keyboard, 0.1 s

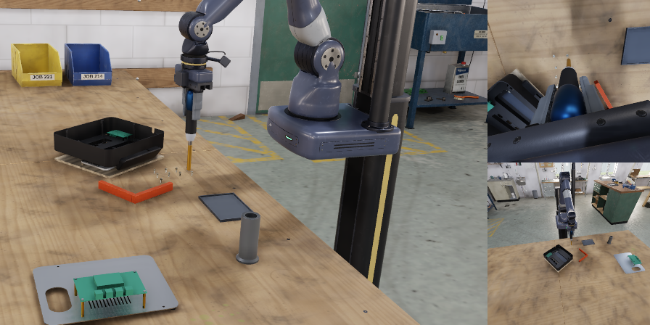R -100 487 1732, 0 100 -1, 60 -1 -80, 35. Base. Camera 664, 3 33 94, 100 -8 0

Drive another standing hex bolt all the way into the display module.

> x35
